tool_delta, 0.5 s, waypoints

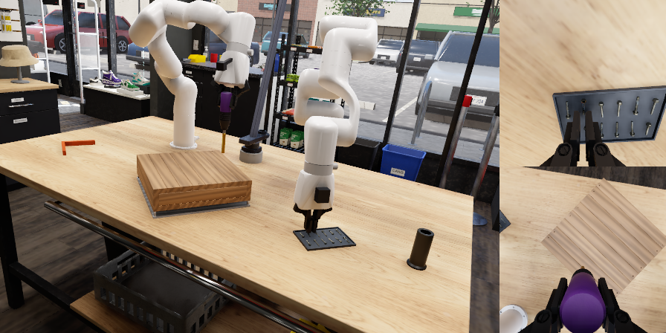R -55 211 1188, -13 93 -35, -93 1 37, 36. L 212 477 897, 2 100 -6, 97 0 23, 6. Camera 522, 3 34 94, 100 -9 0

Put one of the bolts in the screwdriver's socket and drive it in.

R499500499501500500464 L505501514500500500502
